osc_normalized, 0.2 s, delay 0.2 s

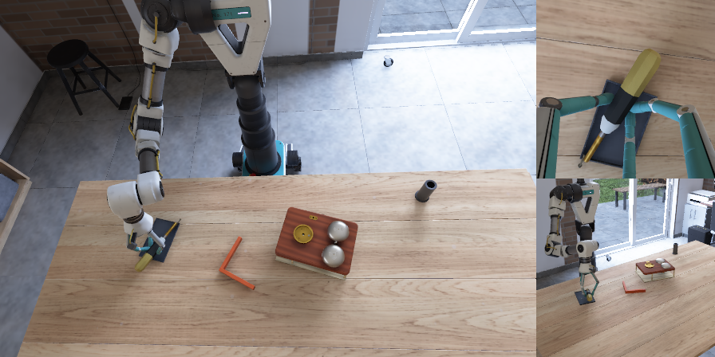R 598 -325 802, 19 -11 -98, -40 -91 2, 18, tips 0 -25 198, 4 10 195, -4 10 195. Base. Camera 908 167 1808, -49 -9 -86, -2 100 -9

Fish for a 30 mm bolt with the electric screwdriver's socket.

[-0.009, 0.007, 0.002, -0.084, 0.055, -0.029, 0.76, 0.000, 0.000, 0.000, 0.000, 0.000, 0.000, 0.000, 0.000, 0.000, 0.000, 0.000, 0.000]
